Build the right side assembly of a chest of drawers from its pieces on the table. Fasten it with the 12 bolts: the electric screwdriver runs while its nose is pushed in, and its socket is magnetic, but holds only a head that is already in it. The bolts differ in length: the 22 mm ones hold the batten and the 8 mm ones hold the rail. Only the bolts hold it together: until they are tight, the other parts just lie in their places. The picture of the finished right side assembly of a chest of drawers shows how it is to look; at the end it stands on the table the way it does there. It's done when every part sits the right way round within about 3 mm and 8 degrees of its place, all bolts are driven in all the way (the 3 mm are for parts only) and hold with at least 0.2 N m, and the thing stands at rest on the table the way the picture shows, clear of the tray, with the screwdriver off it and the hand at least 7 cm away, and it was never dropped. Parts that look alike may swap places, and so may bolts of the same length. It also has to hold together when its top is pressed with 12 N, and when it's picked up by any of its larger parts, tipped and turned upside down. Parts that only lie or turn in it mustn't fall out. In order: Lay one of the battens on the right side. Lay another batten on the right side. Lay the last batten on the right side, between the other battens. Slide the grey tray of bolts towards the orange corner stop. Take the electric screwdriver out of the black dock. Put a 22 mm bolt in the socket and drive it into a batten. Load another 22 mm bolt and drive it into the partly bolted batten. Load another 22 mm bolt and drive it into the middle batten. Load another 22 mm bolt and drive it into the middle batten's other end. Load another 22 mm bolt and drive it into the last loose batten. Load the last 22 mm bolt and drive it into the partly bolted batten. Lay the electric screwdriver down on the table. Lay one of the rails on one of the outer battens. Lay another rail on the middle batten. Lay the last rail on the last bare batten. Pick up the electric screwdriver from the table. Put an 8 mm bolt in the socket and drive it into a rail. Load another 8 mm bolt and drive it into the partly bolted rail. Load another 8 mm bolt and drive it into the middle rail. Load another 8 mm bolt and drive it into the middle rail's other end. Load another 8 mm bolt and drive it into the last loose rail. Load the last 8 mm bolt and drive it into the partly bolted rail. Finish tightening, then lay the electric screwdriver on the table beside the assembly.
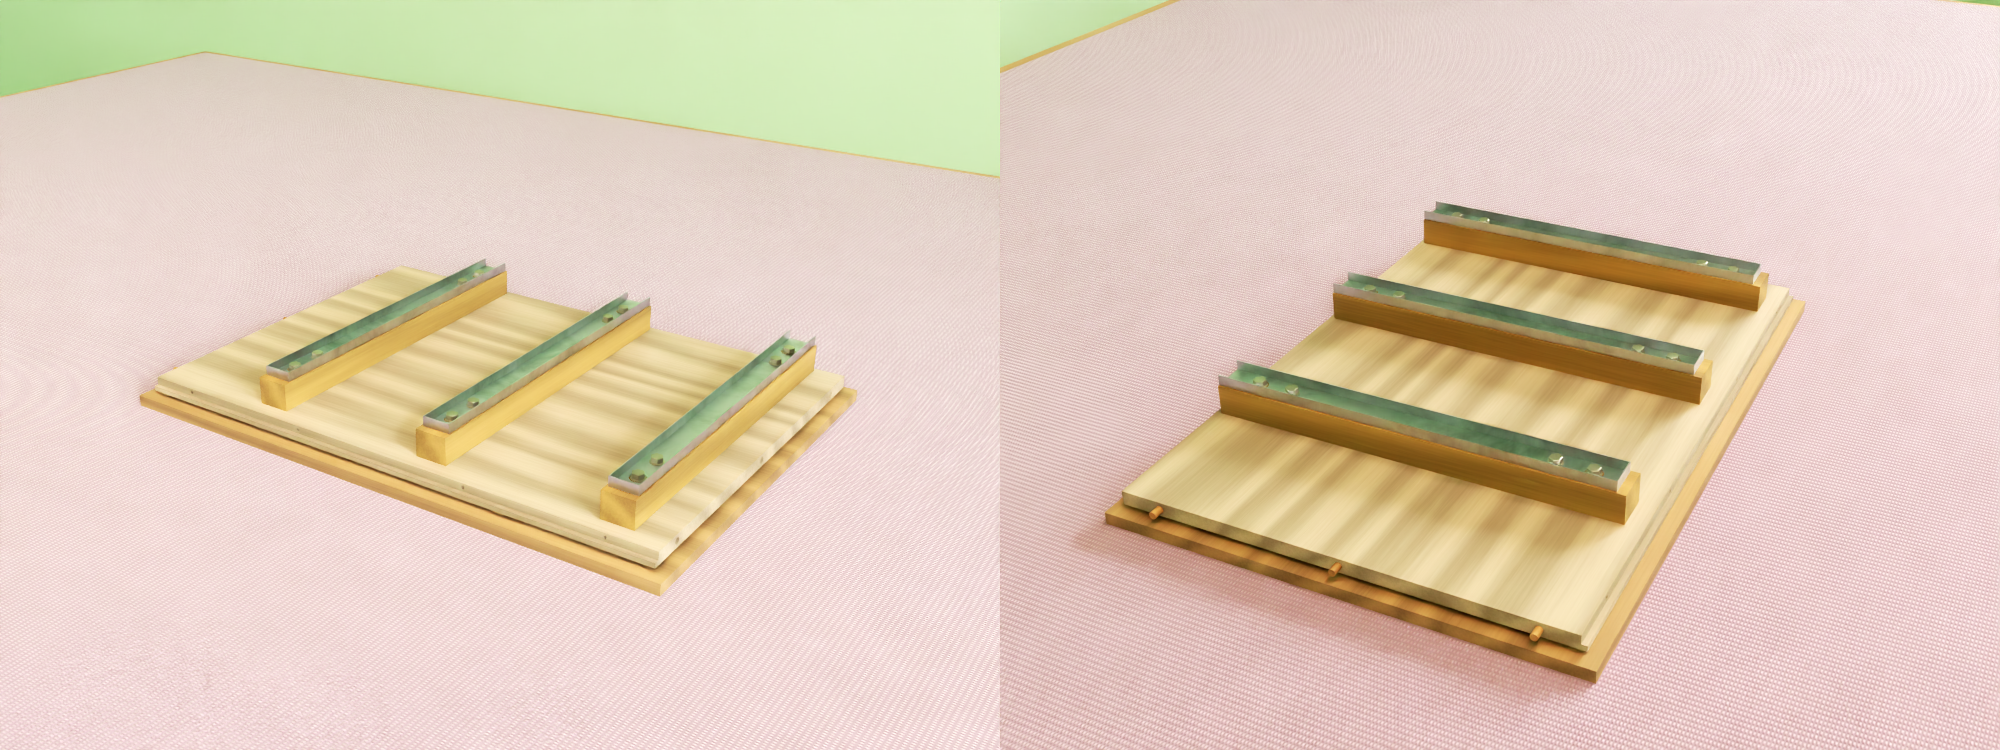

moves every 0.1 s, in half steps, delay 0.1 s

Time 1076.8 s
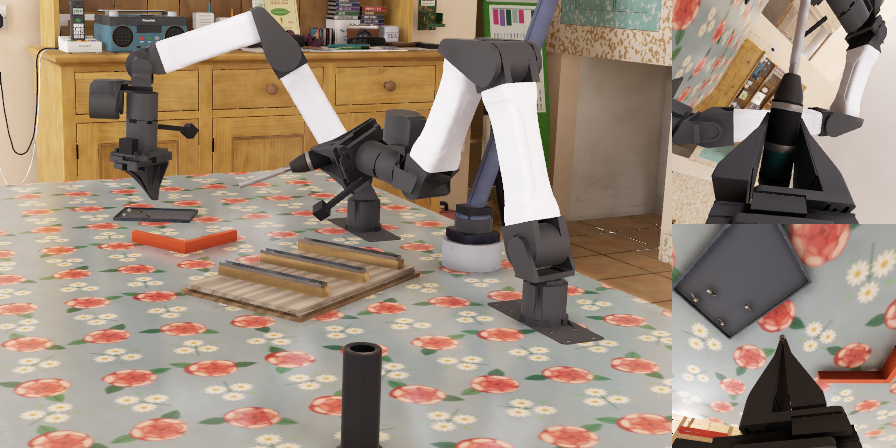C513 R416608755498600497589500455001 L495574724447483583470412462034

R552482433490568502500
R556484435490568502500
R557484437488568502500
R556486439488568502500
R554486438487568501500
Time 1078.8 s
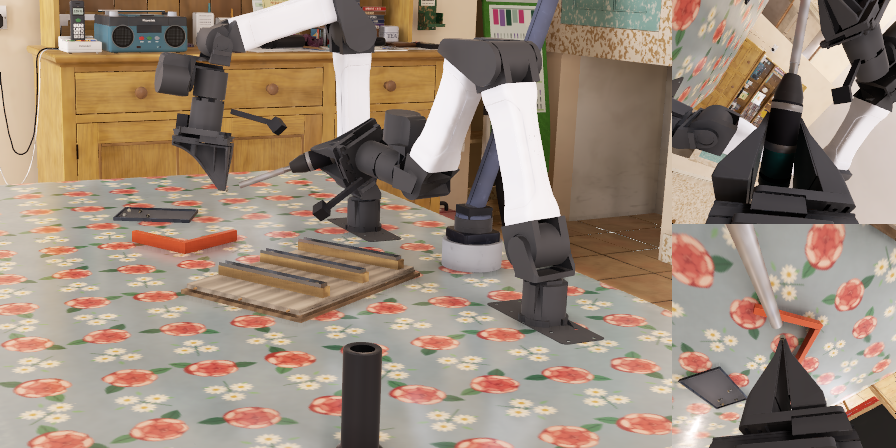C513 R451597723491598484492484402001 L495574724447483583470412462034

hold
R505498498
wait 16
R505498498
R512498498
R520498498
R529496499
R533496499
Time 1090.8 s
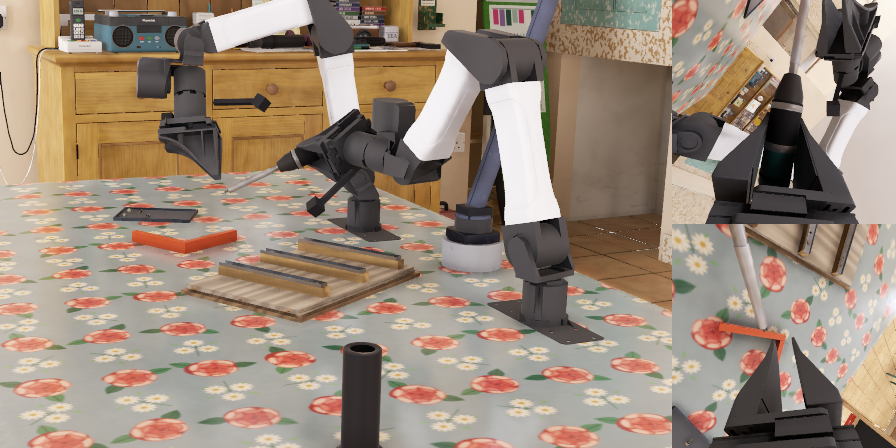C513 R448590714509584447492447415016 L488572721441489580461417460034

R470506407491472505500 L458492460506490446500
R471508405491472505500 L466496453506488446500
R475510405491472505495 L471494440507482447500
R480512404490472504500 L473484425511476448500
R490516407490472502500 L474470408514470452500
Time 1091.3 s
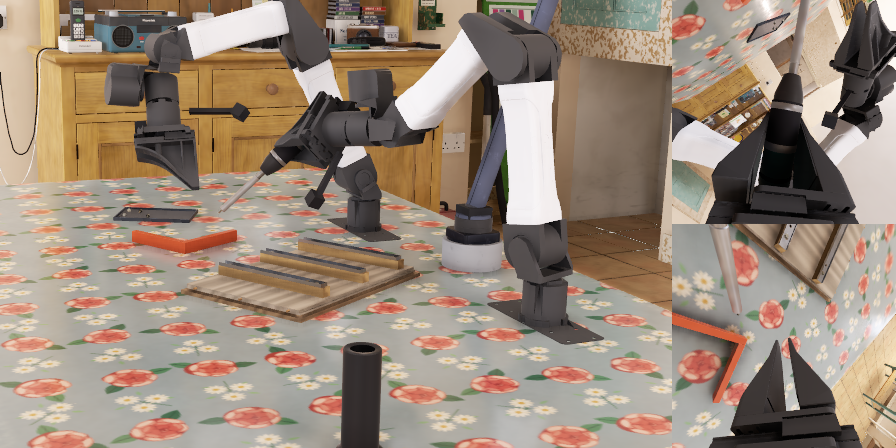C513 R441591696516583446511444418011 L479570712433507574442433454034

R497520405490472502500 L476454392519466456500
R506522405491472501497 L480446383521462461500
R513526403493472501500 L485444381523460462500
R520528406491474501500 L492450381524460464500
R527530411491474501500 L497456386526458465500
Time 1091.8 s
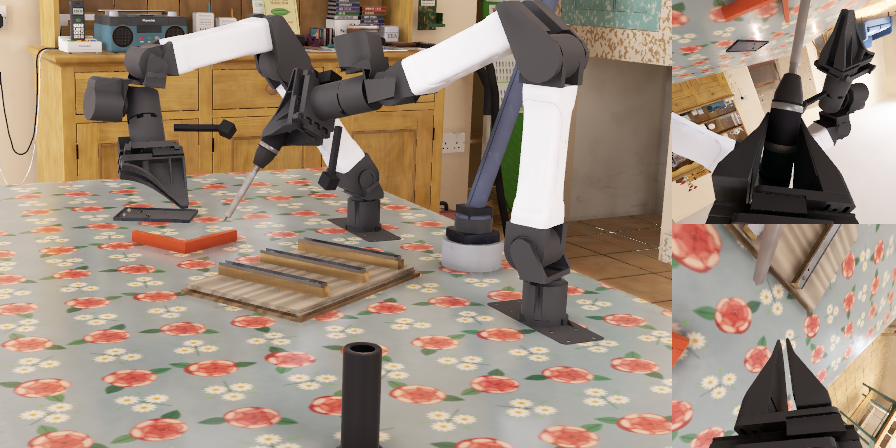C513 R440596678523581446527441424007 L475562692422519560439453436034

R530530415491474501500 L493468395526460465500
R528532414490474502500 L479482411526460463500
R530534415490474502503 L466492427526462463500
R535536417490476502503 L458502441528464464500
R539536423491478501490 L454510446530466465500
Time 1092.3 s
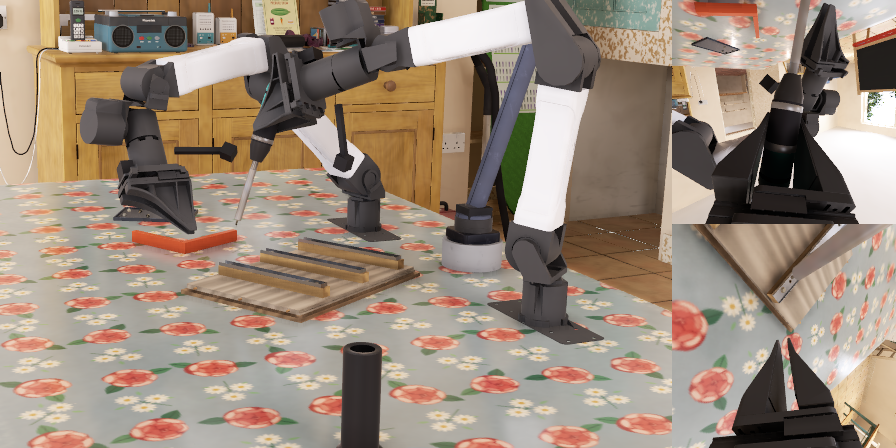C513 R445602661530579447539439431010 L470557674415530544449475418034

R537538433493480501500 L454512446531466468500
R529542447496484500500 L456512451530468471500
R517546464500488500500 L463512458526472479500
R509546478 L472512469521480487500
R505542489503496499500 L478508480515488500500
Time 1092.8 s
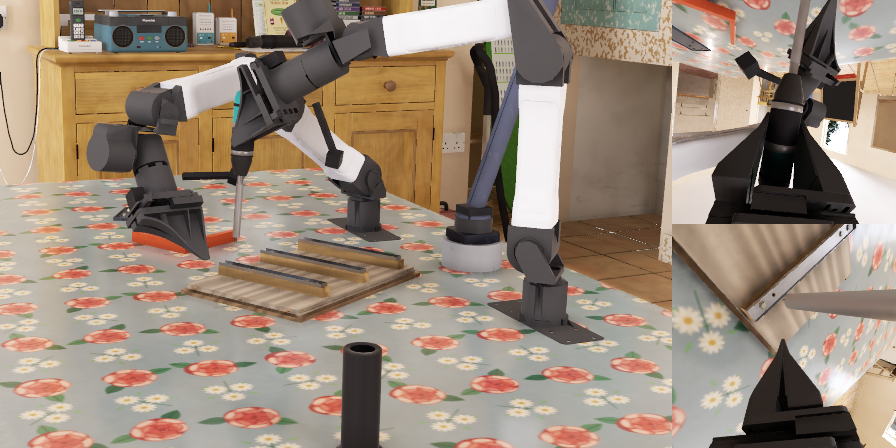C513 R451609651536578449546438437000 L462562663415543531464495407034

R502536496503498499500 L481500488
R496528498503498499500 L482494497508500512500
R496520498 L480484502
hold
hold
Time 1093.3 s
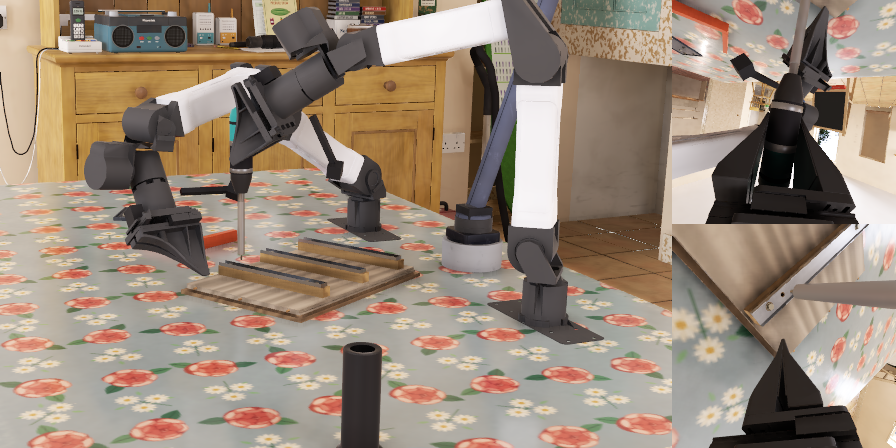C513 R451615650537579451546438436000 L462568659416547528467499405034

hold
hold
hold
L484470506
hold
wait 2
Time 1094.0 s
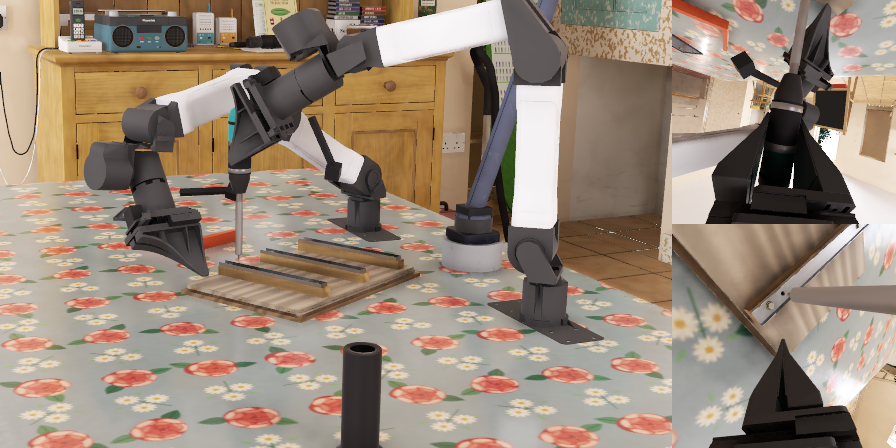C513 R451615650537579451546438436000 L462568659416546529467499406034

hold
hold
hold
hold
hold
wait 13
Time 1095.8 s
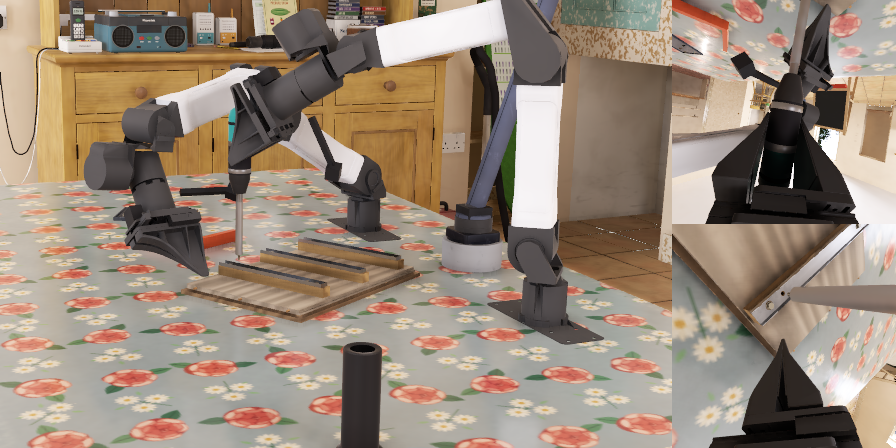C513 R451615650537579451546438436000 L462568659416546529467499406034

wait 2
L485472505
L484476502
L484478502
L484478502
hold
